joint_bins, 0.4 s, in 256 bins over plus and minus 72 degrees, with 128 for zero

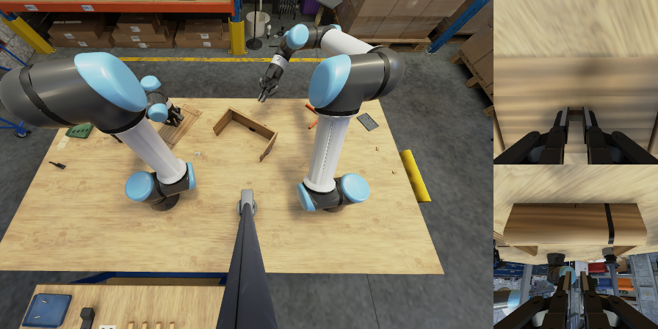R joints 9 33 75 60 57 26, 532 -74 192, -70 45 -56, -54 -84 0, 12. L joints -18 10 133 143 90 42, 491 423 30, 1 0 -100, -87 49 -1, 17. Camera -103 0 839, 38 0 -93, 1 -100 0

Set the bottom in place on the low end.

128 128 128 128 128 128 35 128 122 125 120 128 128 0
